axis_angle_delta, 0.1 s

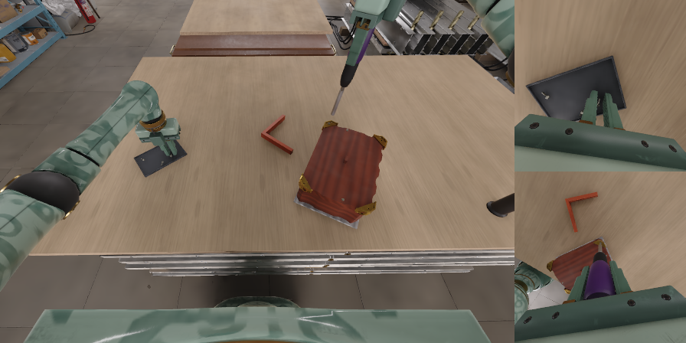R 641 -226 304, 0 0 -100, 79 -61 0, 34. L 597 292 15, 0 0 -100, 13 -99 0, 12. Base. Head 0 56. Camera 164 0 536, 56 0 -83, 0 -100 0

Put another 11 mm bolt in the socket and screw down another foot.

right position: 0.0 0.0 0.1; gripper: 2.4
left position: 0.1 0.0 0.0; rotation: -0.87 -0.36 -0.34 0.1; gripper: 0.8
base: 0.0 0.0 0.0
head: 0.1 -0.1
